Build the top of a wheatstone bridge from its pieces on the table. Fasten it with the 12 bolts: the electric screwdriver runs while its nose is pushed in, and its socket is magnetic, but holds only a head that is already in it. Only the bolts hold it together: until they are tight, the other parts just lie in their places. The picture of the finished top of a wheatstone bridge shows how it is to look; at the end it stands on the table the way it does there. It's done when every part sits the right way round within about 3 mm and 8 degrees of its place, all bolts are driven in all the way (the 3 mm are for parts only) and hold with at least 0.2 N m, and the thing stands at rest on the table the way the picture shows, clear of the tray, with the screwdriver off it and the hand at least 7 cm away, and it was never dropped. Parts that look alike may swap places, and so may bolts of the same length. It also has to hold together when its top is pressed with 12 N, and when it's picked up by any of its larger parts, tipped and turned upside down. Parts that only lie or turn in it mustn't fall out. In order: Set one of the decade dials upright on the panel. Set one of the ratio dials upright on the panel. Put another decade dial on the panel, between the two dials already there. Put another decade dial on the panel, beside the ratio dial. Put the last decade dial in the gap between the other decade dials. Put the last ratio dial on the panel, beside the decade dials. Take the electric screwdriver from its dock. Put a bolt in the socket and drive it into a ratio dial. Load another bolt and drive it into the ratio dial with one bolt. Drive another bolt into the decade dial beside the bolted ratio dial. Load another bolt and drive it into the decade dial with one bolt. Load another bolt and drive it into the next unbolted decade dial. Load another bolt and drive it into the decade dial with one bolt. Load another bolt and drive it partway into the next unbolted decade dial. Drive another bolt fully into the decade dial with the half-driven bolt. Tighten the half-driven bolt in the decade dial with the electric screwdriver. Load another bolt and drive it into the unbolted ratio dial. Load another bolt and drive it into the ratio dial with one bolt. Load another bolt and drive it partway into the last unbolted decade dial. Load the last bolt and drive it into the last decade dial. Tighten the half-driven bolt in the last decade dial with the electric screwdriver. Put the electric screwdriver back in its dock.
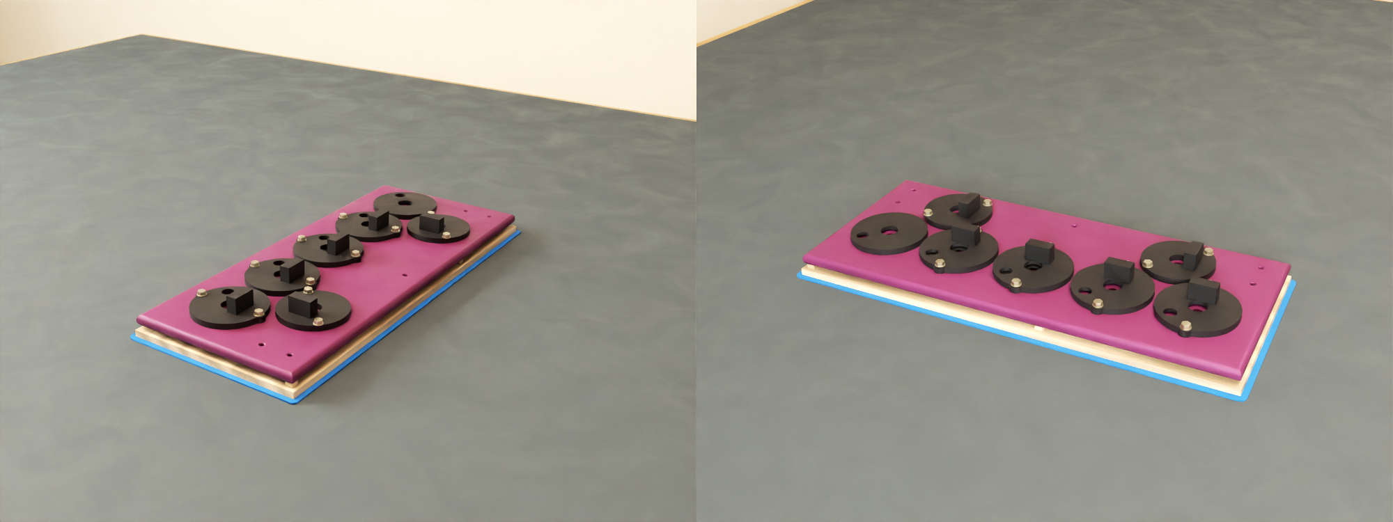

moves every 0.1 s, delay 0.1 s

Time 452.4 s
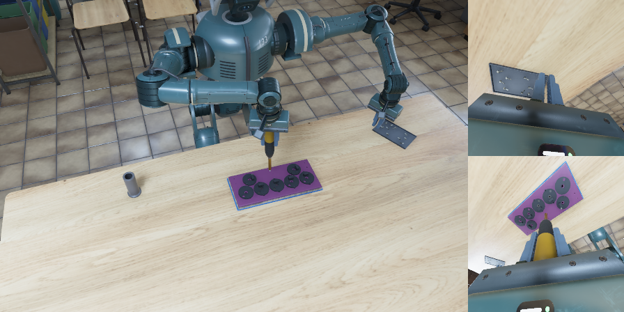C549 R528701432509599507401508514029e448646430 L646743496505599510427497568007e635668563

R471509493497499505500e481498502 L533512530507498491500
R479511495497499503500 L528512524505499494500
R488512497 L520510517502500496500
R495510499500500501500 L511508511
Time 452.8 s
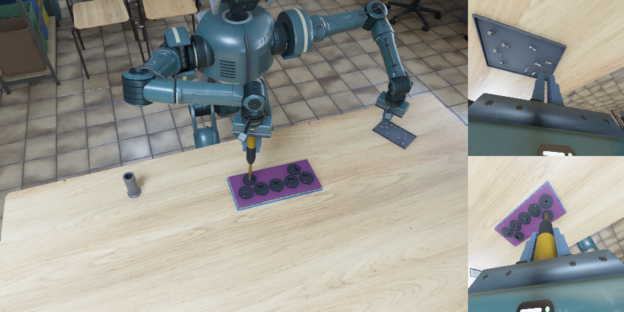C549 R515705428502600501401502512029e439645431 L661749509518596521424499565007e634666564

R498505500 L505503504
hold
hold
hold
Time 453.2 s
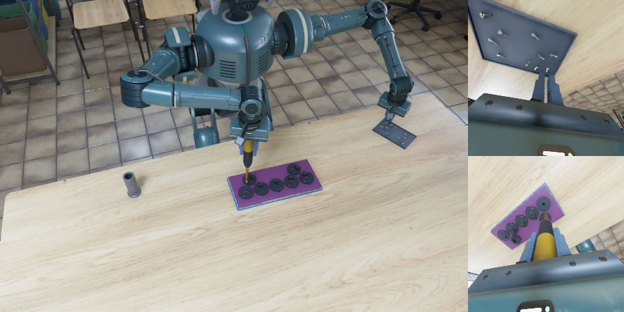C549 R513708428501600501401501512029e439647431 L664751512519596522425500566007e634665565

hold
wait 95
R500501501 L500503500
R500504502 L501507500500501500500
R500507502 L501509500501502500500
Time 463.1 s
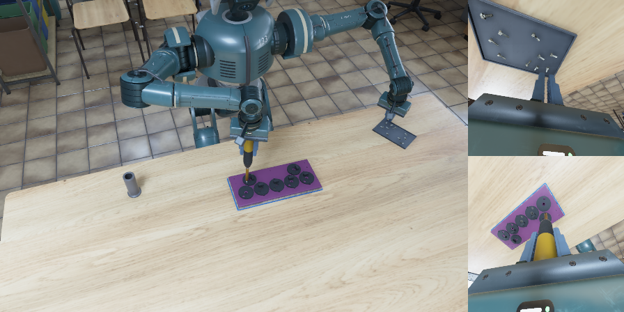C549 R514708428501600501401501512029e439647431 L664751512519596521425500566007e634665565

R500508502 L500509501
R500507502 L500507501500501500500
R499505501 L500504501
R499503501 L500502500
